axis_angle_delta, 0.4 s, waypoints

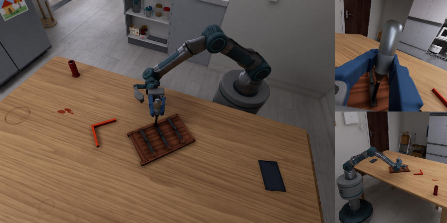R 587 -475 161, 91 40 -4, 40 -92 -1, 29. Base. Camera 1109 -304 887, -60 -12 -79, -31 95 9

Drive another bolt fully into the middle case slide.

position: 0.0 0.0 -0.1; rotation: 0.14 -0.97 -0.20 0.2; gripper: 0.0
